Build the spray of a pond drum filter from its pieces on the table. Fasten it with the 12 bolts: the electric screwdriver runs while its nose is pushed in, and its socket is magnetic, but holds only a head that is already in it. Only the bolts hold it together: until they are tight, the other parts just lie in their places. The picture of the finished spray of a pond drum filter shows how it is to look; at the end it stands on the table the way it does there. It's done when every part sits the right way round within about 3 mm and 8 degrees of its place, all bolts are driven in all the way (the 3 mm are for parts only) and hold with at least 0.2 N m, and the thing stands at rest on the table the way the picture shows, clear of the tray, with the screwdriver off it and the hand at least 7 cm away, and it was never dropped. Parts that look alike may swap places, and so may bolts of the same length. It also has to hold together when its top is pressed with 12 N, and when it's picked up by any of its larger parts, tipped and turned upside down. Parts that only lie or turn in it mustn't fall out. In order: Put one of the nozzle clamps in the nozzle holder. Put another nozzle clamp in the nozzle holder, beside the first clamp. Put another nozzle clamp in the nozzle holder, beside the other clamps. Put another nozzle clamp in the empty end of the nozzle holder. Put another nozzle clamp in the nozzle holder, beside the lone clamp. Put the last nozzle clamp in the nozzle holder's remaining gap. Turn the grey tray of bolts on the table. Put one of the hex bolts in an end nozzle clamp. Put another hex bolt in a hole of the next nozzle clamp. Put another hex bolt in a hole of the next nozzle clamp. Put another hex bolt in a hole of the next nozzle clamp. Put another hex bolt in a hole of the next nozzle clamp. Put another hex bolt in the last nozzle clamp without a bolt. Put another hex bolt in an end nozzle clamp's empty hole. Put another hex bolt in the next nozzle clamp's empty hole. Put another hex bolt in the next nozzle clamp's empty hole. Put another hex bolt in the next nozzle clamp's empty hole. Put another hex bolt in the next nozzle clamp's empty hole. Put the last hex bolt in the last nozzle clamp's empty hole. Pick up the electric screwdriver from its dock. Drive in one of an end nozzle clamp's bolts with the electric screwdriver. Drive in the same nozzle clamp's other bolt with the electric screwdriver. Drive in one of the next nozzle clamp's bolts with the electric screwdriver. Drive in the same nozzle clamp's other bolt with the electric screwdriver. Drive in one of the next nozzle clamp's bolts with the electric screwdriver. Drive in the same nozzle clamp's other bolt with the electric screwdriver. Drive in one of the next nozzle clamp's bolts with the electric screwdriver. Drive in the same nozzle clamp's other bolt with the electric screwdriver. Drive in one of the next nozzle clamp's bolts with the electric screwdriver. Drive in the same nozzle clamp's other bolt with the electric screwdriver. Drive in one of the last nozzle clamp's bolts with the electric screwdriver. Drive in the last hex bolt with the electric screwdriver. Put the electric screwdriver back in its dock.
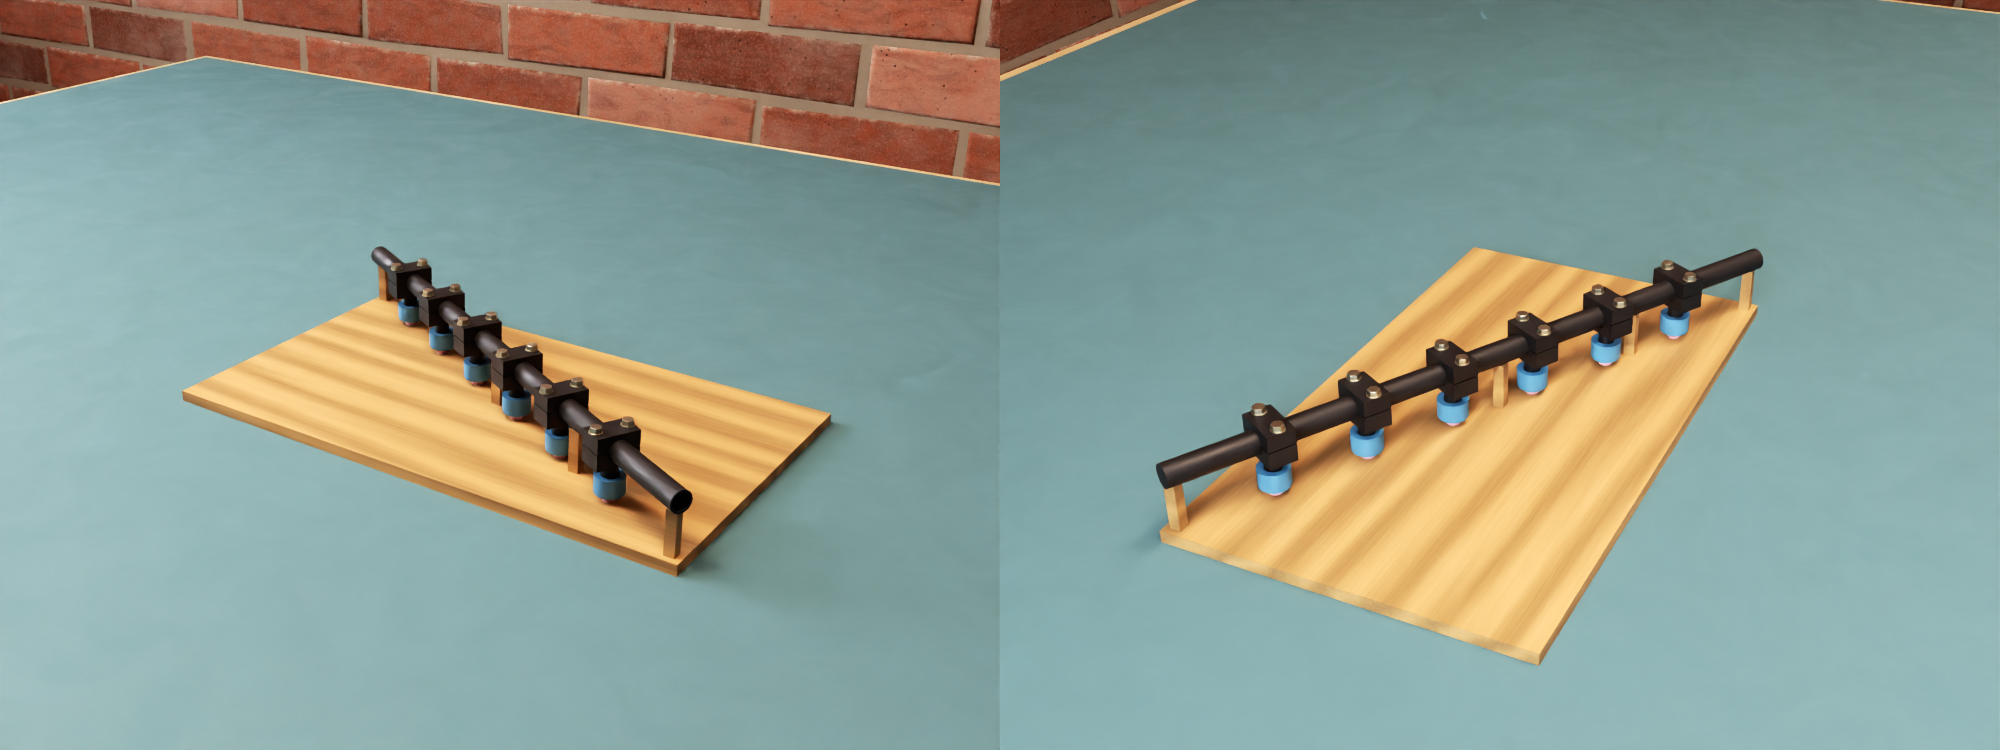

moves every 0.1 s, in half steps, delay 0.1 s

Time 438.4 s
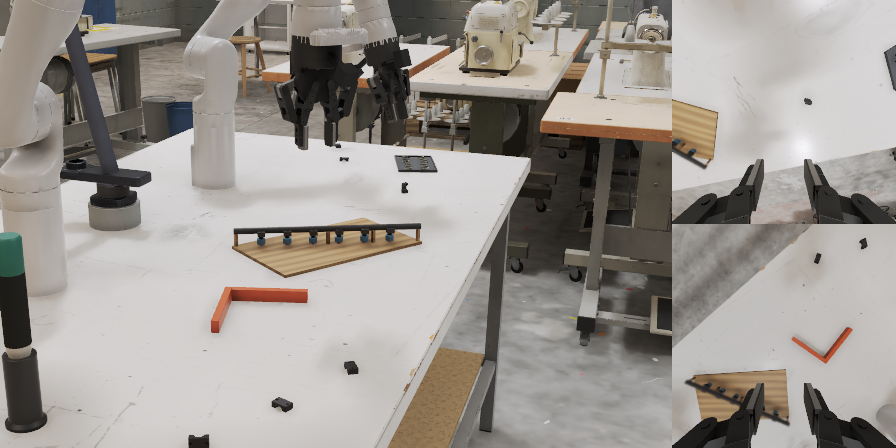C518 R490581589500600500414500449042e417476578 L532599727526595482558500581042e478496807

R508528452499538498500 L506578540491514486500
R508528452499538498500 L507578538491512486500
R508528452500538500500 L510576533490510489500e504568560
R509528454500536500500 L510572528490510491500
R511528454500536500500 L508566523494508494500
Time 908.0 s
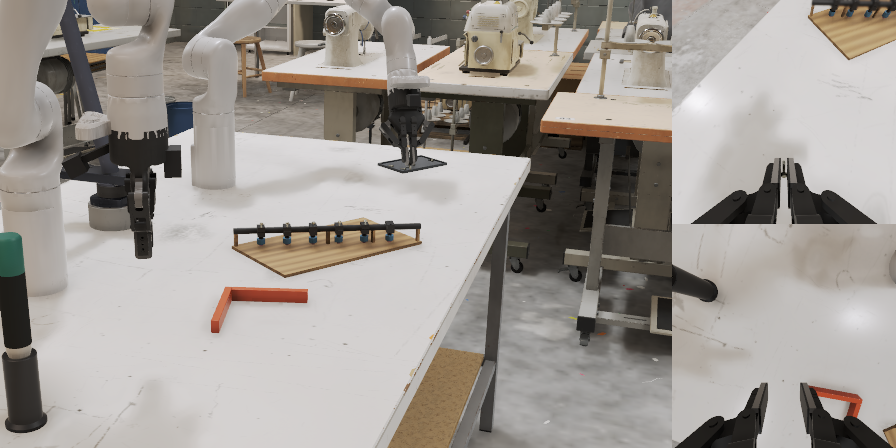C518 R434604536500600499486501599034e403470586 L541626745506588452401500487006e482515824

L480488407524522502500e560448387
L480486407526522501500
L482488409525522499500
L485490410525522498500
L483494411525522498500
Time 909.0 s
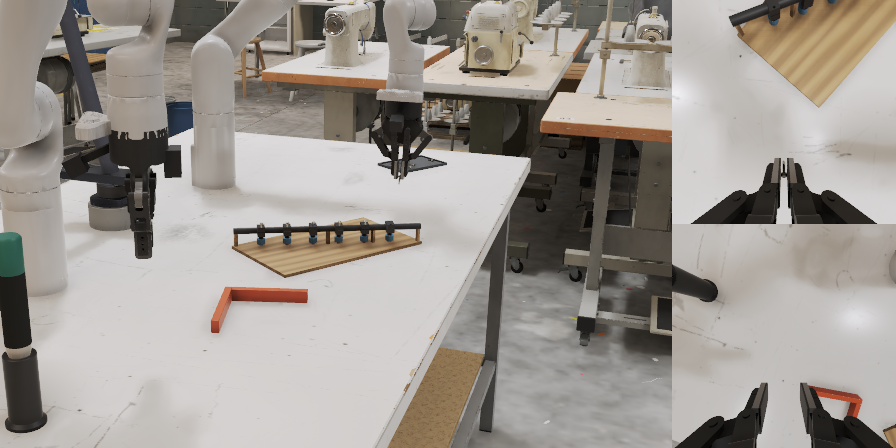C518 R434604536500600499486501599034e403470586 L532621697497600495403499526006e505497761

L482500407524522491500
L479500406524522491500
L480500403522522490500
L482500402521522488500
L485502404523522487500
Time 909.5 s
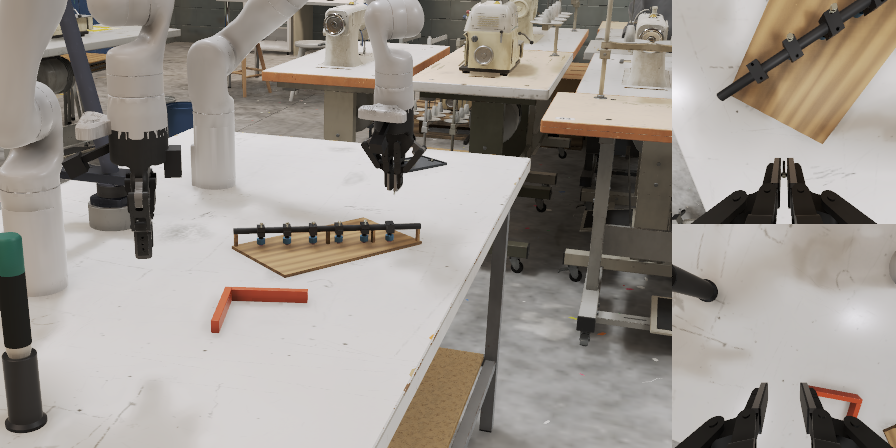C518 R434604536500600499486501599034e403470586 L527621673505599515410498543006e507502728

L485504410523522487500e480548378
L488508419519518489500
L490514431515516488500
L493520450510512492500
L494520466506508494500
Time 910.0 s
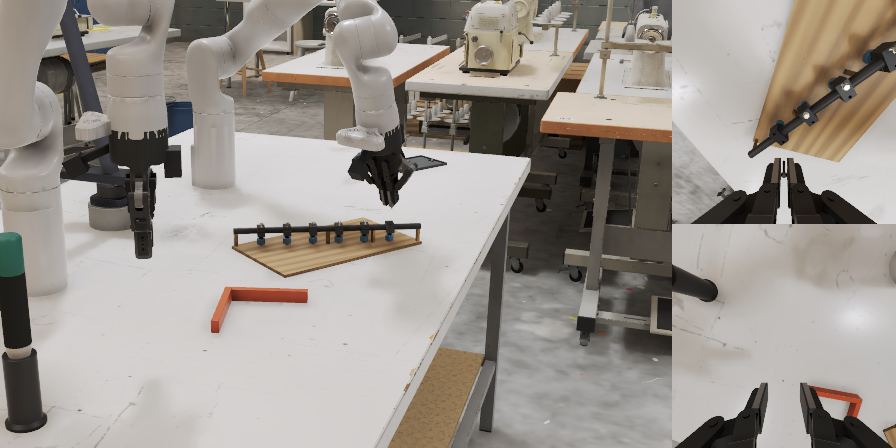C518 R434604536500600499486501599034e403470586 L523622651519593530418498558006e501513698

L500516483
L497512492
L500506500
hold
hold
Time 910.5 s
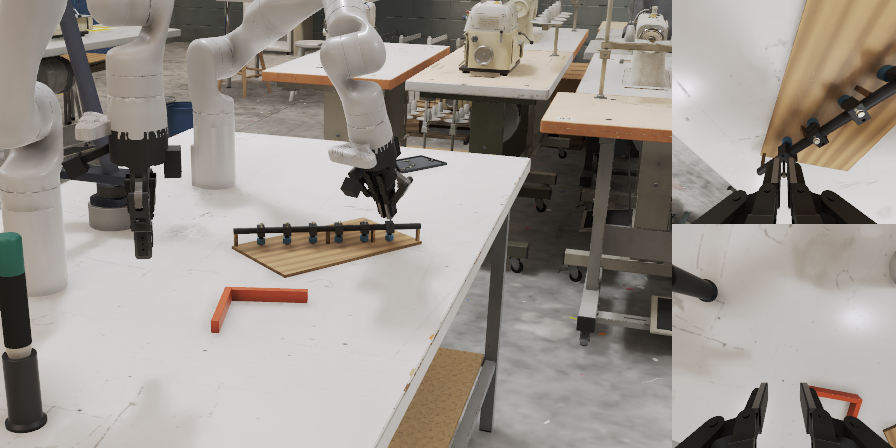C518 R434604536500600499486501599034e403470586 L522626646523592532420498561006e499518691

hold
hold
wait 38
L502502499
L502504499502500499500
L502506499
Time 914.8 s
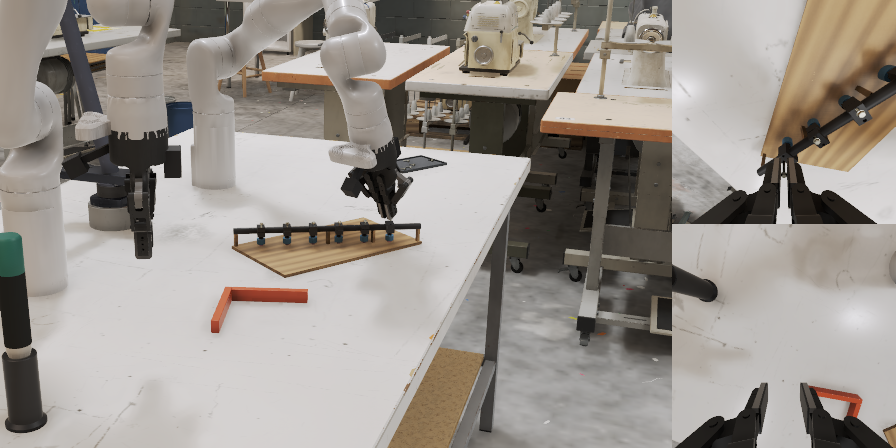C518 R434604536500600499486501599034e403470586 L523626646523592532420499560006e499518692

L499508498
L502508499
L500508500
hold
L499502503
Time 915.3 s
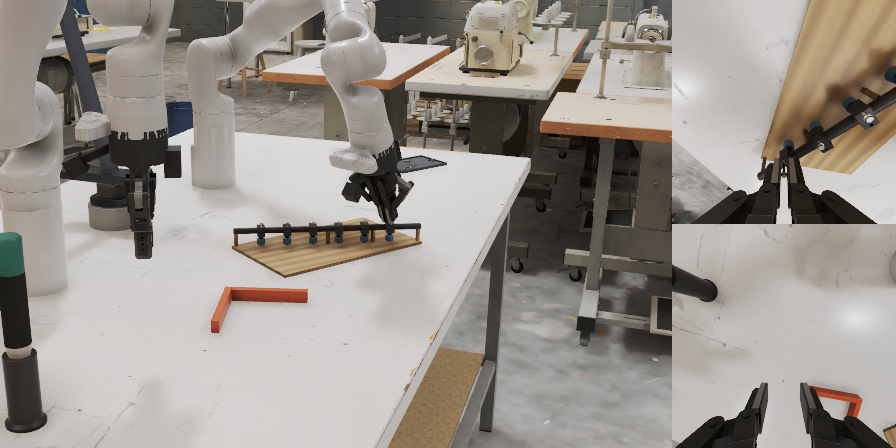C518 R434604536500600499486501599034e403470586 L523627646523592533420498560006e499519691

hold
hold
L501502502
hold
hold
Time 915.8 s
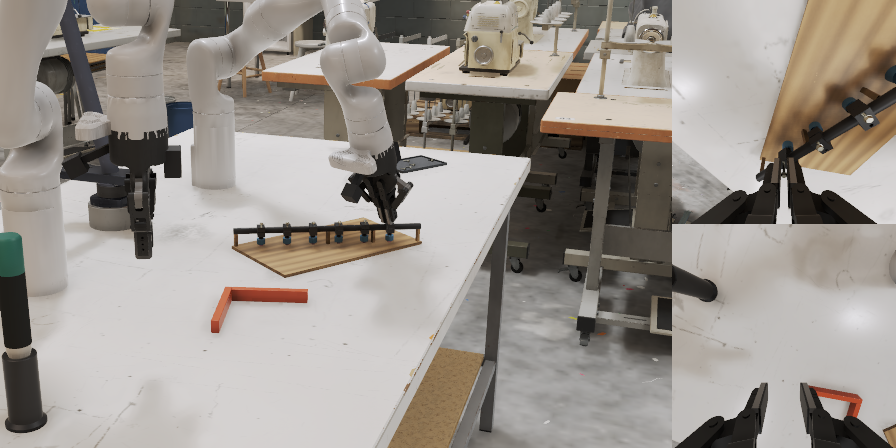C518 R434604536500600499486501599034e403470586 L523628646523592533420498561006e499519691

hold
L500500500
hold
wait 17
L500502500
hold
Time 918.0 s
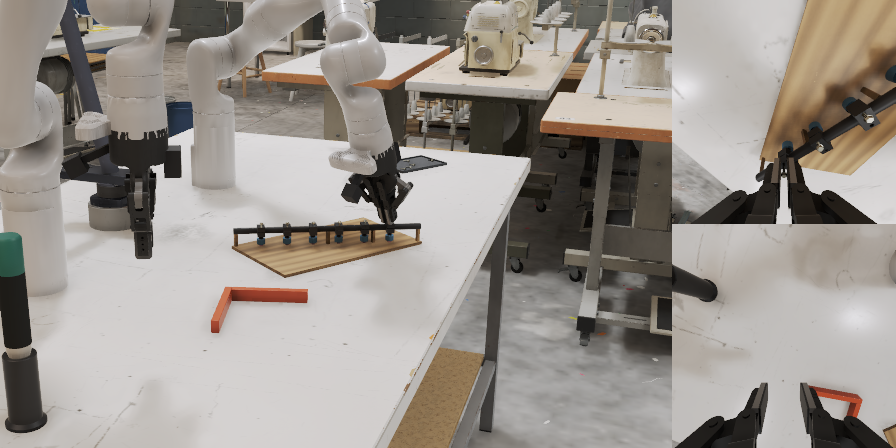C518 R434604536500600499486501599034e403470586 L523628646523592533420498560006e499519691

L500504500
L500504500
L499506498
hold
hold
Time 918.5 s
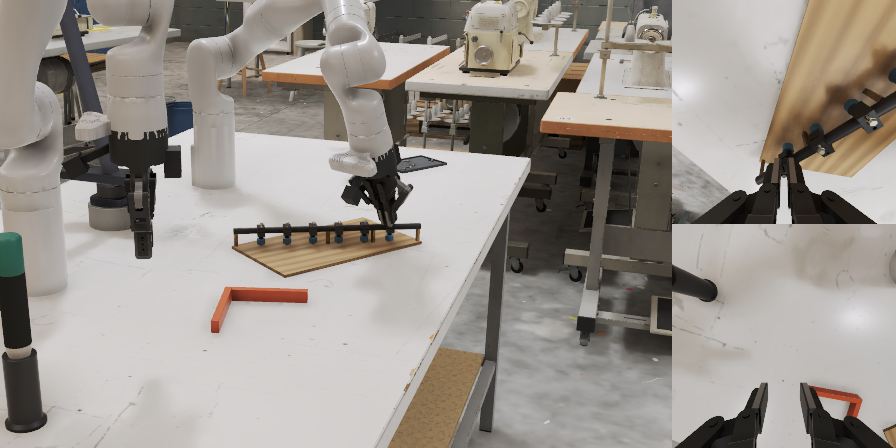C518 R434604536500600499486501599034e403470586 L523629646523592533420498560006e499519690

L500502500
hold
hold
L501502502
L500502500
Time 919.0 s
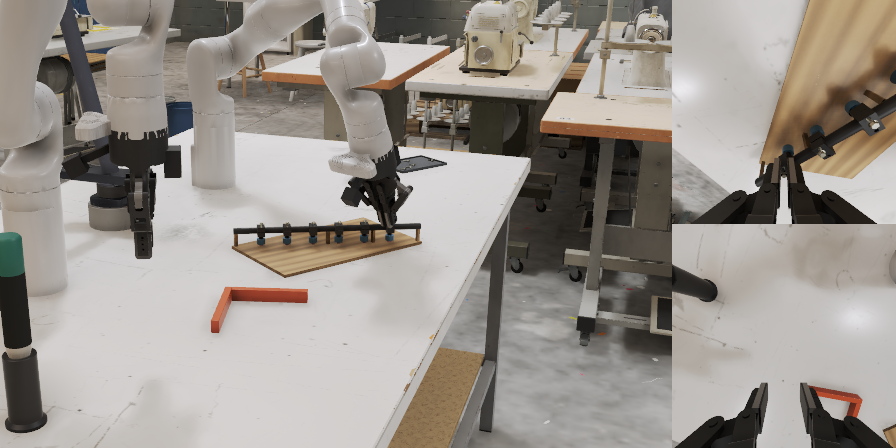C518 R434604536500600499486501599034e403470586 L523629646523592533420498560006e499520690

hold
hold
L500502500
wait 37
L500502500500500500505
hold
hold
hold
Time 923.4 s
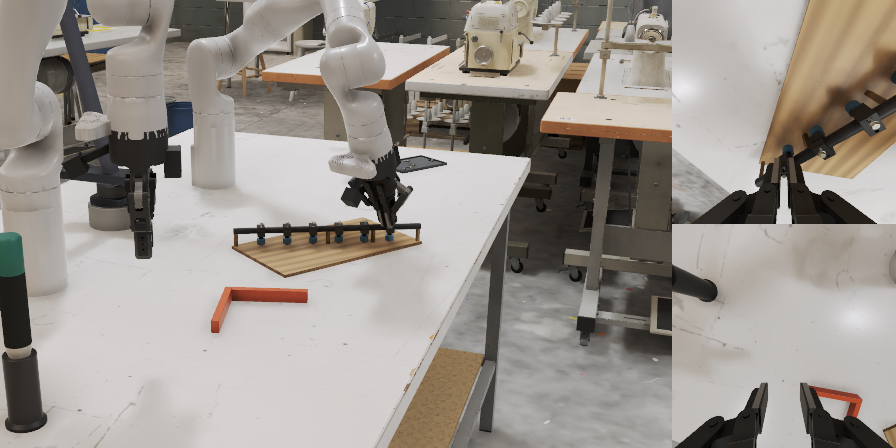C518 R434604536500600499486501599034e403470586 L523630646523592533420498560006e499520690

hold
hold
hold
hold
hold
hold
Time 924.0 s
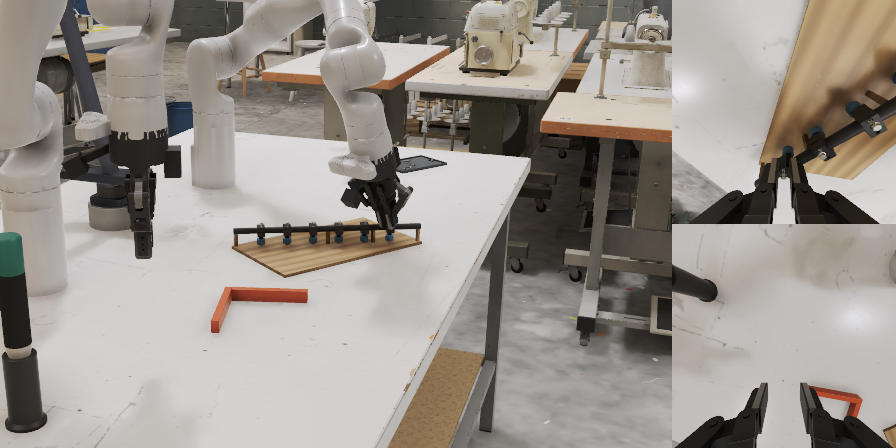C518 R434604536500600499486501599034e403470586 L523630646523592533420498560011e499520690

hold
hold
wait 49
L502498499
L502494499
L501486502
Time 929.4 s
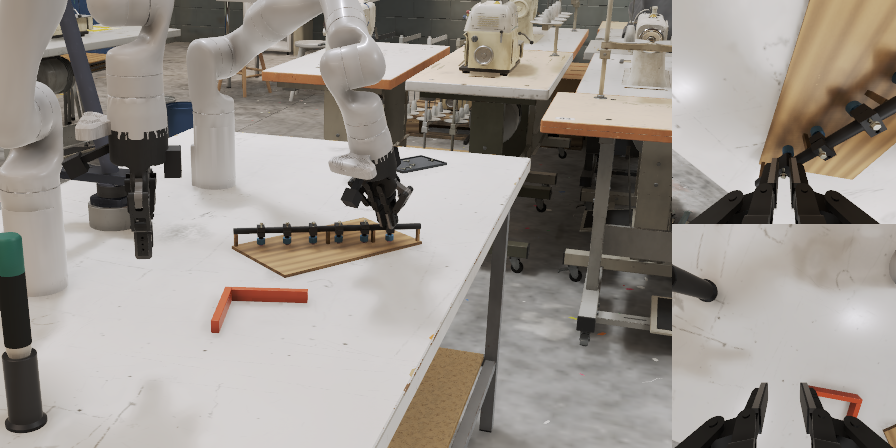C518 R434604536500600499486501599034e403470586 L523630646523592533420498560011e499520690

L501480504498496501500
L501478510497490503500
L505478520497482503500
L506480528495474504500
L506488534491468505500
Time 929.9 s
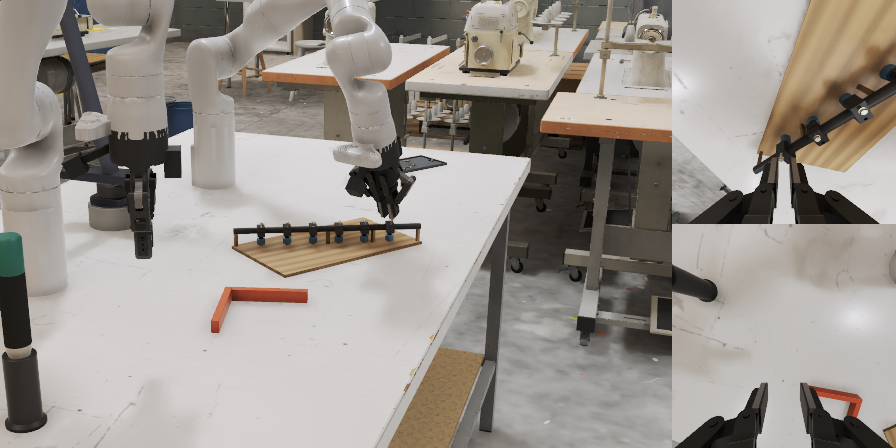C518 R434604536500600499486501599034e403470586 L523625648519592533416498555011e500517693

L508498542489464506500
L508500542489464504500
L508498542489464504500e524484555
L508498542489462504500
L507496542489462504500
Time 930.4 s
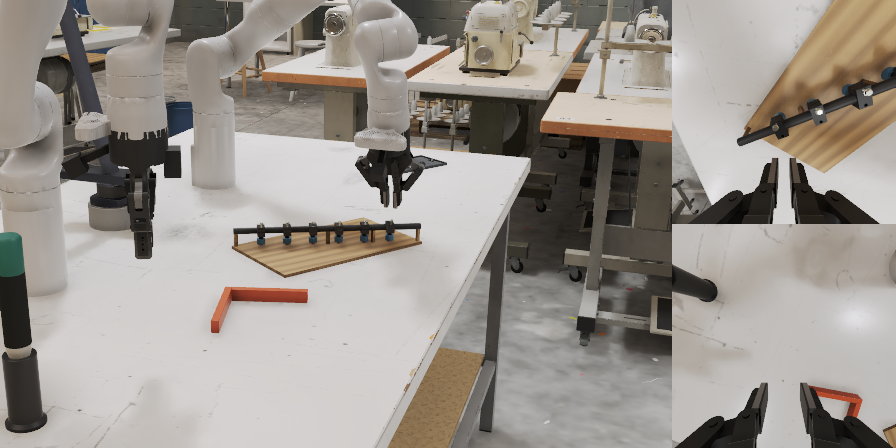C518 R434604536500600499486501599034e403470586 L525624658507596528404499527011e505512705

L505494538488464502500
L508498542489464500500
L510498539489464500500
L510500539487464500500
L512500538487464500500
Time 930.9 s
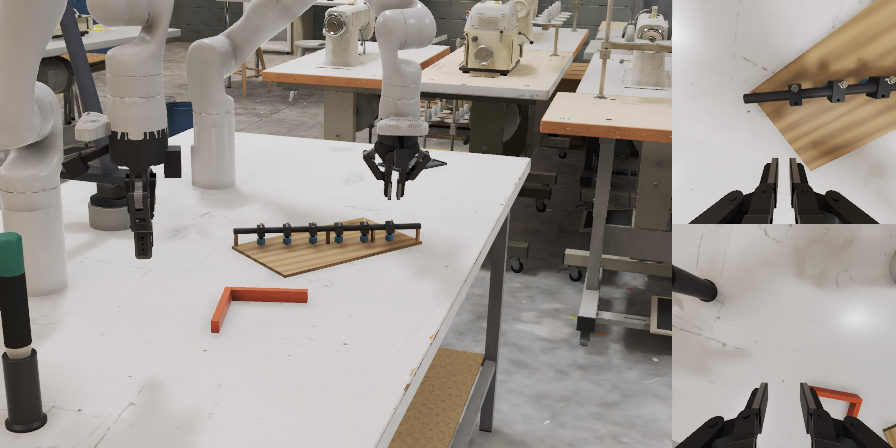C518 R434604536500600499486501599034e403470586 L527623669498598519400499494011e507506719

L511500536489464498500
L511498536489464498500
L512498538488464496500
L511498543490462495500e490476555
L506498540490464495500
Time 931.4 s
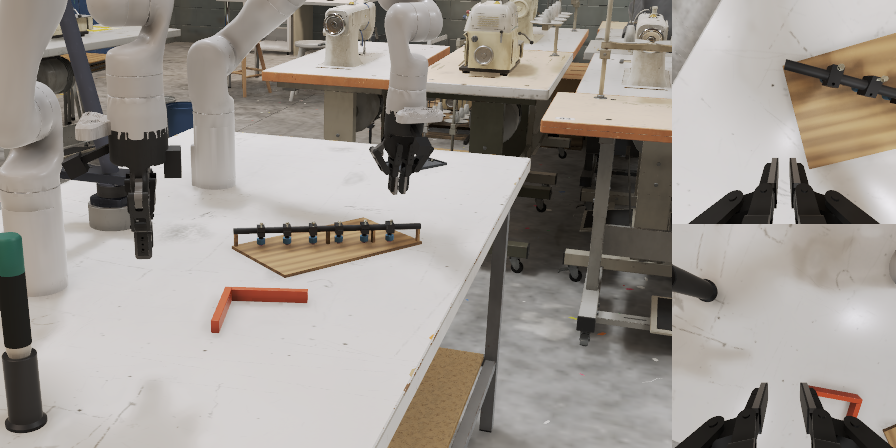C518 R434604536500600499486501599034e403470586 L530623679496600508407499462011e505500733

L507498542490464495500
L506498540489464493500
L507500538491464493500
L510500539493464492500
L512500540493464492500
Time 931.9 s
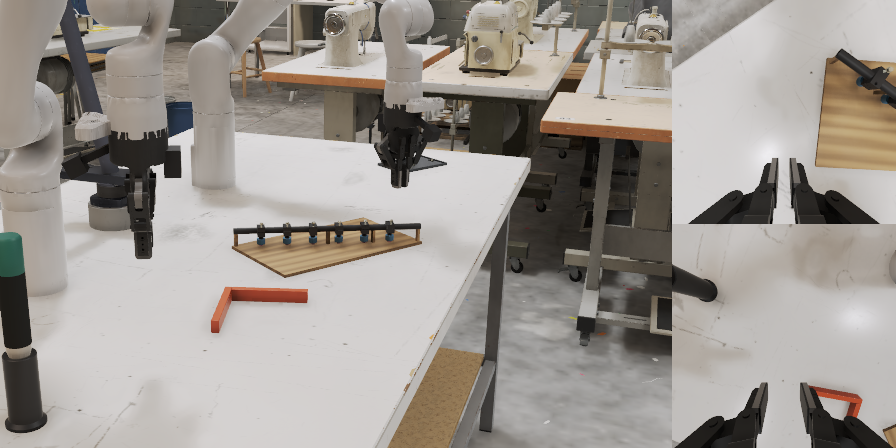C518 R434604536500600499486501599034e403470586 L532623689500600498425499434011e500493743

L512500538492464490500
L512500538492464490500
L510502539493464492500
L512498538494464489500
L510500539496464489500
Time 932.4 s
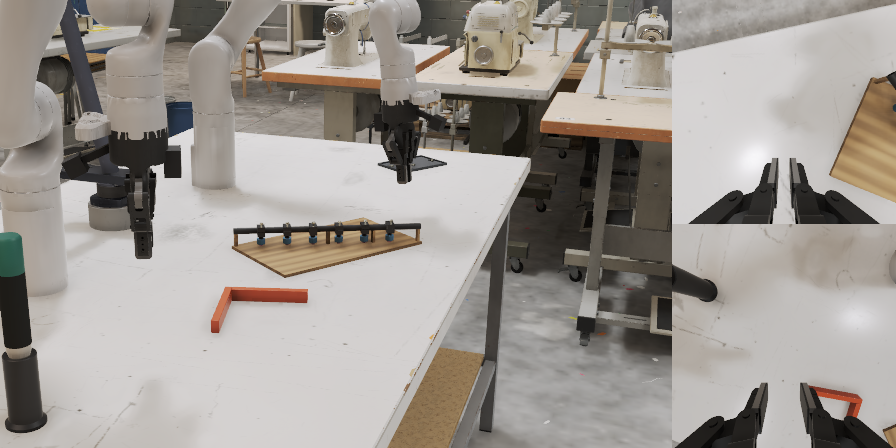C518 R434604536500600499486501599034e403470586 L535623699510599493450499413011e493486747

L508500540496464489500
L508502542497464491500
L510500541498464488500
L512500540500464487500
L512502538500464489500
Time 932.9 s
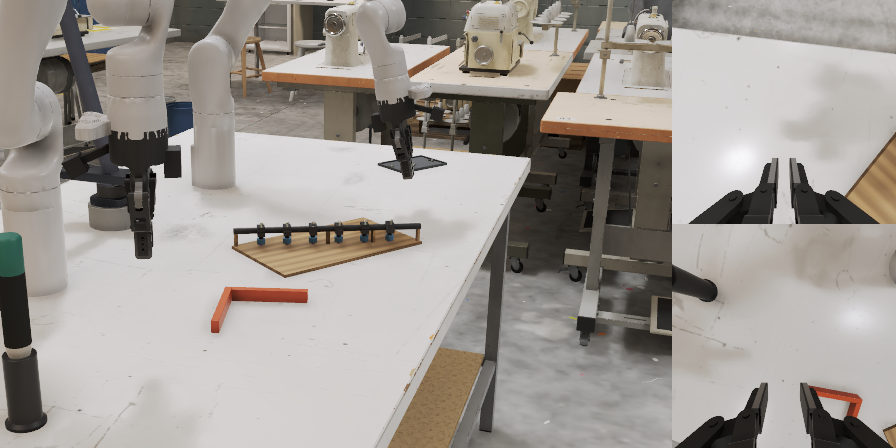C518 R434604536500600499486501599034e403470586 L538623710521598495481499402011e485482744

L512502540500462489500
L512502540502462489500
L512500540503464486500
L513500542504464488500
L512500545504464488500
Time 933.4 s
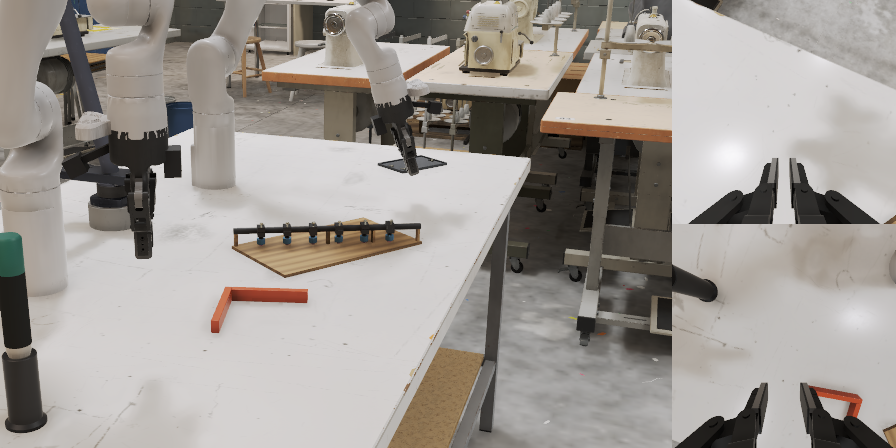C518 R434604536500600499486501599034e403470586 L541624721532595504515499401011e479480733

L510502545504464488500
L508502542507464489500
L511504543507464489500
L511504543507464489500
L509504543507462491500
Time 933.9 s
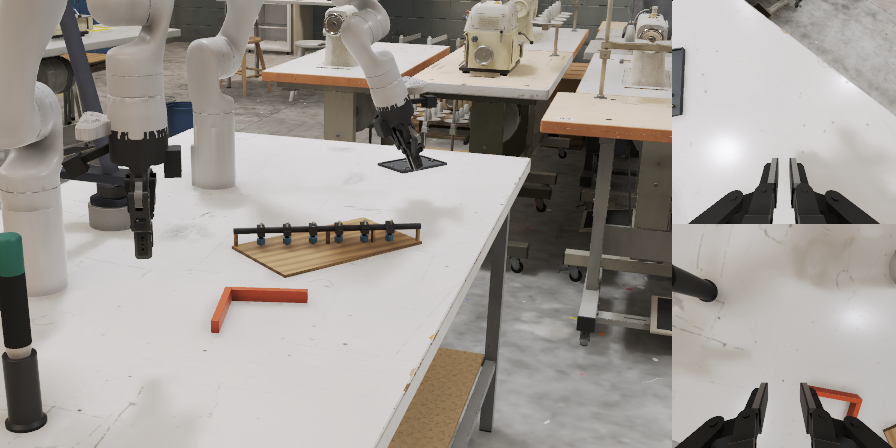C518 R434604536500600499486501599034e403470586 L544624732537591518546499411011e476482718

L508504540509462490500e503528442
L508504542510464492500
L509504543510464492500
L508504542510464492500
L506506540510464492500
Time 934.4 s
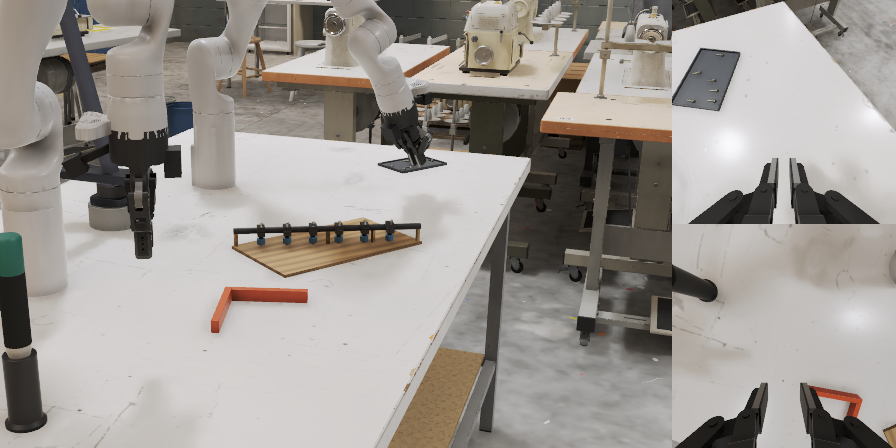C518 R434604536500600499486501599034e403470586 L546625743535586536572499431011e477489705

L508504540511462494500
L510504539513462493500
L510506539513464495500
L508508542511464496500
L509508543511464496500
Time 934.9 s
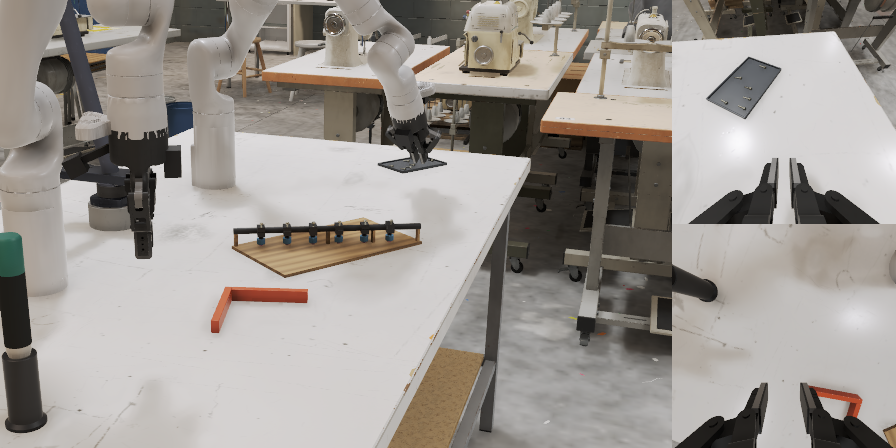C518 R434604536500600499486501599034e403470586 L548626754525580554591500458011e483499695

L507508544512464498500
L507508542512462498500
L507506542510462499500
L507504542511464500500
L507504542511464502500
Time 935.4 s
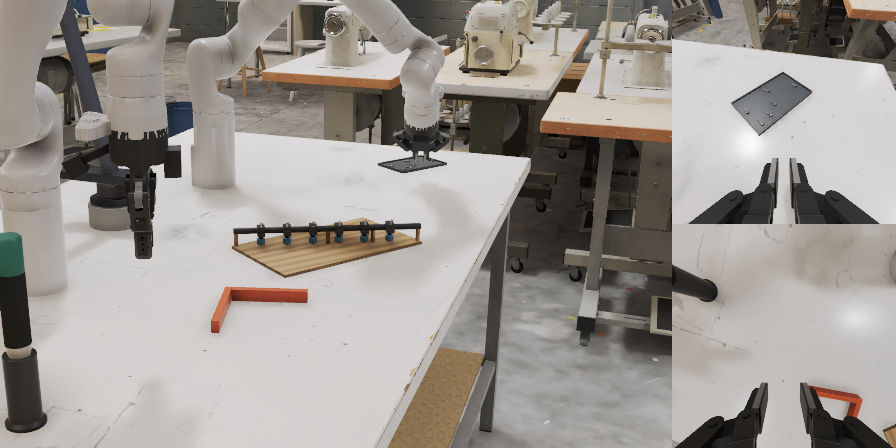C518 R434604536500600499486501599034e403470586 L550628764507574567600500491011e494512692

L507506542511464502500
L507508544511462502500
L508508542511462502500
L508510540511464502500
L506508540512464504500
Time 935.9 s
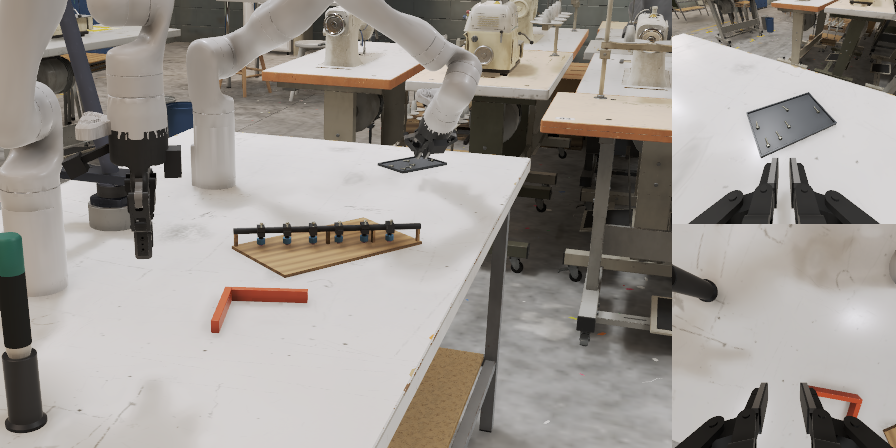C518 R434604536500600499486501599034e403470586 L551629775482566573597500524011e509526696

L505508543510462505500
L507508542510462505500
L506510540508466506500
L504514535506470506500
L503514531506474506500
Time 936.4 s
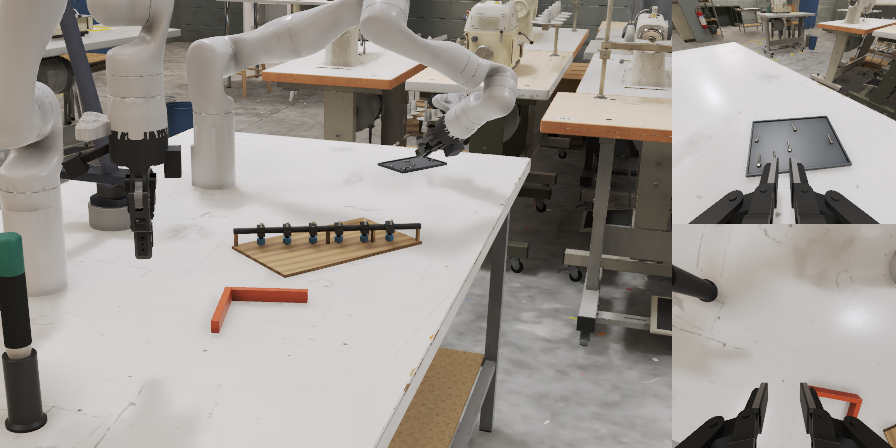C518 R434604536500600499486501599034e403470586 L553631785457558569585500553011e524544709

L498516524506482504500
L496514518503490503500
L497512510
L498508507500498500500
hold
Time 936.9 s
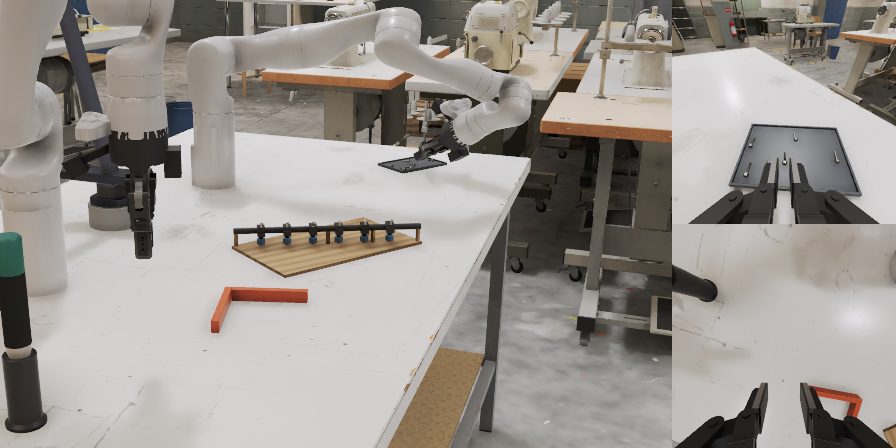C518 R434604536500600499486501599034e403470586 L553634791445554564576500565011e530555719

hold
hold
hold
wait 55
L498502501
L495504504500502500500
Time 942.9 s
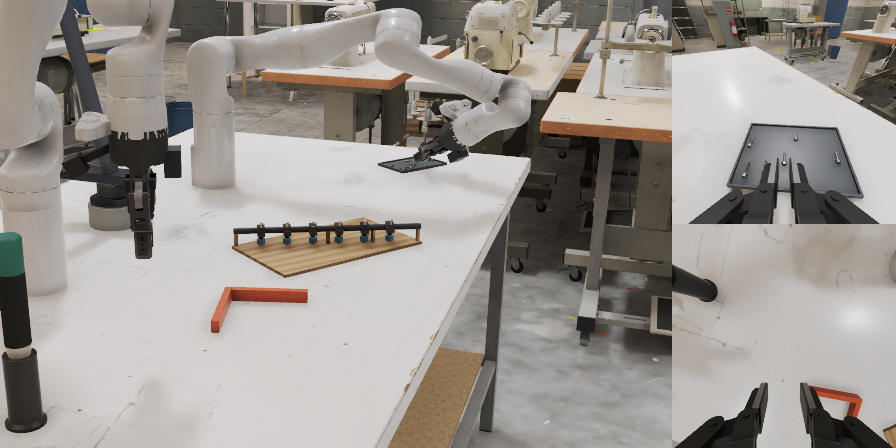C518 R434604536500600499486501599034e403470586 L552635791445554563576500565011e530555719

L491506510500504500500
L488506515500504500500
L489510517500504500500
L491512512500504500500
L496512506
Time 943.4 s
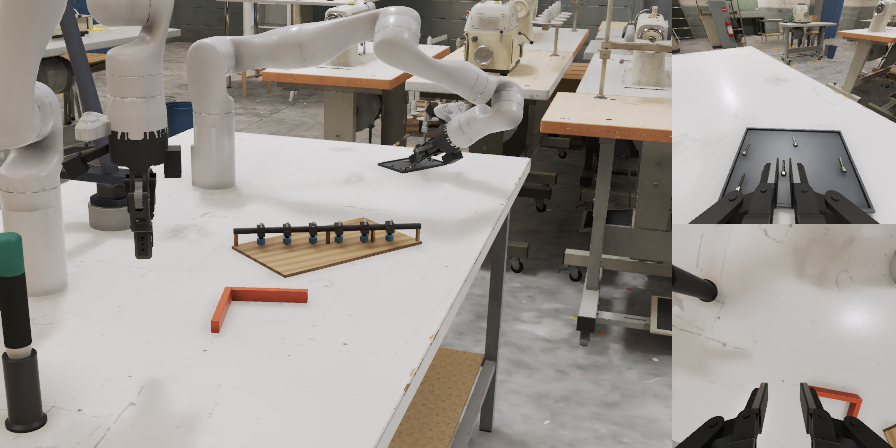C518 R434604536500600499486501599034e403470586 L550637794447554565578501563011e530554718

L499510503
L499506503
L500506500
hold
L500506500500502500494
L500506500500502500494
L500506500499500498494
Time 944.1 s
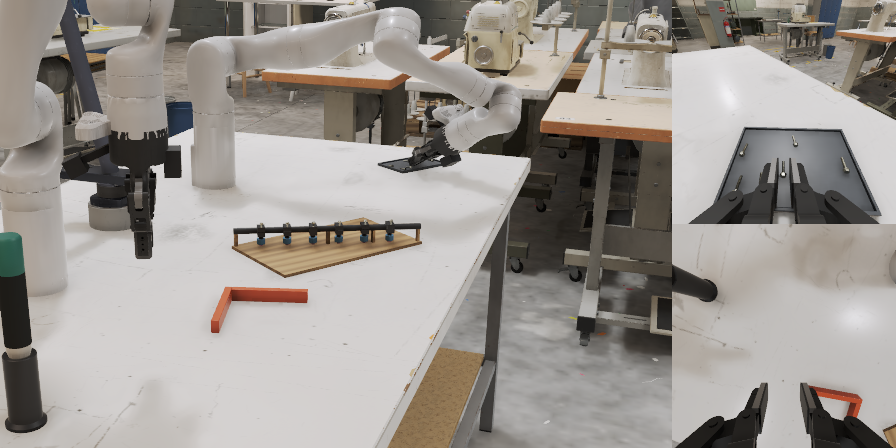C518 R434604536500600499486501599034e403470586 L550638795447554566578500562011e530555717

L500506500499500498495
hold
L500506500498500501500
hold
hold
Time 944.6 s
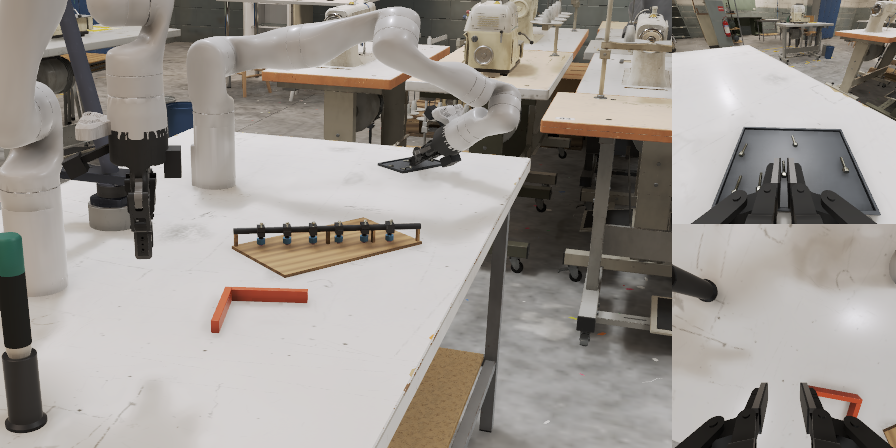C518 R434604536500600499486501599034e403470586 L550638795448554566578500562006e529555717

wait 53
L499504498
L499500498
L497494492497502499500
L492486484497504497500
L485476471494508496500
L474474458491510493500
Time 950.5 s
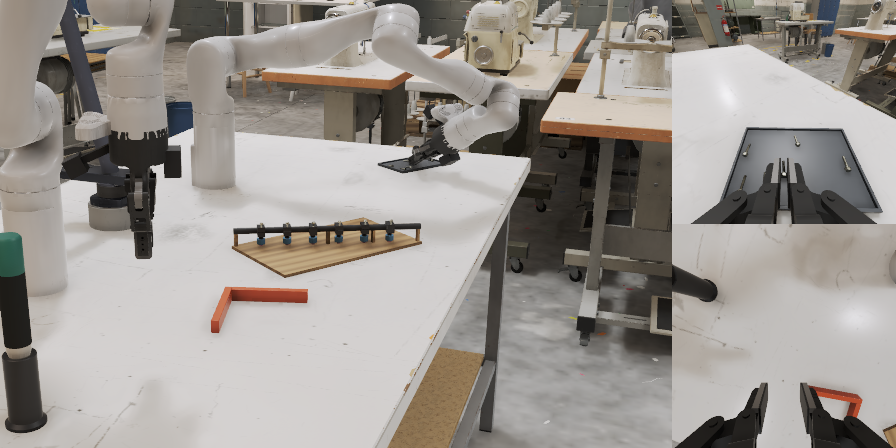C518 R434604536500600499486501599034e403470586 L549637793449555566579500561006e528552715

L466476442488516490500
L459480426483520489500
L453482415481524488500
L452480413479524488500
L452480409479524488500
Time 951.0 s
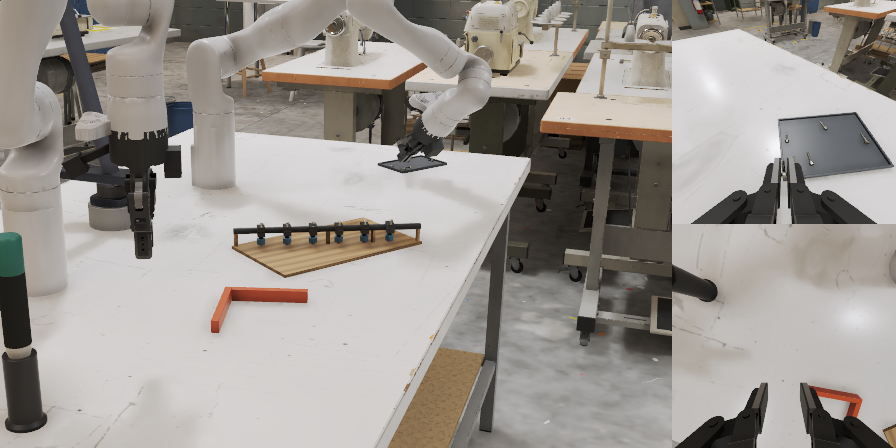C518 R434604536500600499486501599034e403470586 L540632778464567565587500549006e513529701

L454482408477524489500
L453488404477524489500
L451486409476524492500
L448486408476524494500e413418512
L448484413476522494500
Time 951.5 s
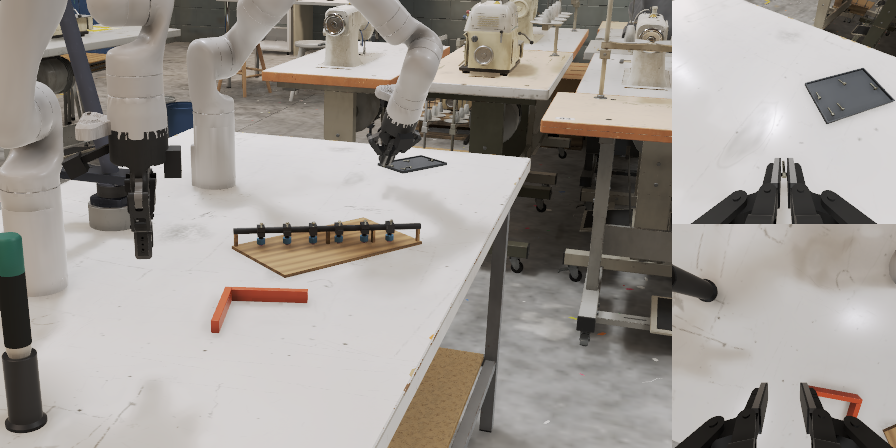C518 R434604536500600499486501599034e403470586 L527628754484582555596499528006e489505694

L447486411476524494500
L450486414475524496500
L452488413475524496500
L451488416476522498500
L448488414474524499500
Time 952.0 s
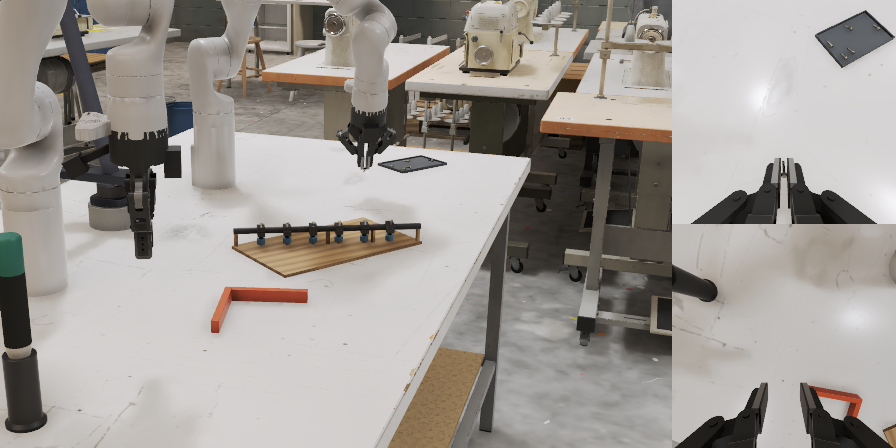C518 R434604536500600499486501599034e403470586 L514625732499592538600498507006e468487701

L449488412475524501500
L449490410475524501500
L450492407475522502500
L450494407473522503500
L450494407474524505500
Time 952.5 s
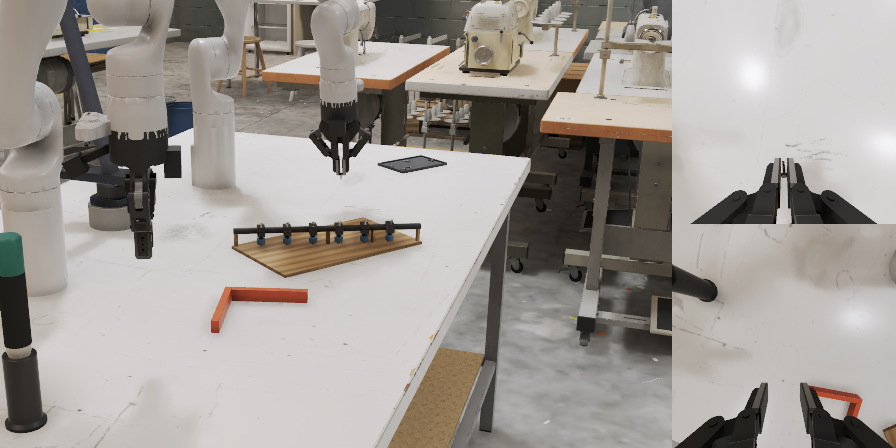C518 R434604536500600499486501599034e403470586 L501622708505598517599497487006e456478711

L449494410474524505500
L447494413475524507500
L450496414475522507500
L453498411476522509500
L452498409476524511500
